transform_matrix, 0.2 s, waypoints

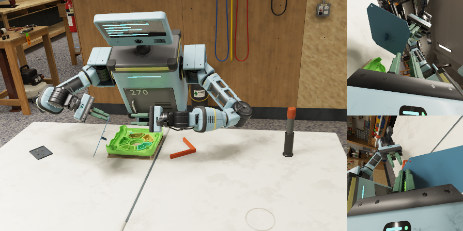R 481 -104 257, -12 87 -48, 65 -30 -70, 6. L 441 8 227, 0 -100 -1, -50 0 86, 24. Base. Camera 1745 423 868, -89 -16 -42, -15 99 -7
right matrix: 0.749 0.650 -0.125 0.481 0.402 -0.297 0.866 -0.104 0.526 -0.699 -0.484 0.257; gripper: 0.006
left matrix: 0.863 -0.505 0.000 0.441 -0.003 -0.005 -1.000 0.008 0.505 0.863 -0.005 0.227; gripper: 0.024
base: 0.000 0.000 0.000

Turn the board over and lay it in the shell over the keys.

right matrix: 0.807 0.585 -0.077 0.468 0.233 -0.196 0.952 -0.113 0.542 -0.787 -0.295 0.286; gripper: 0.000
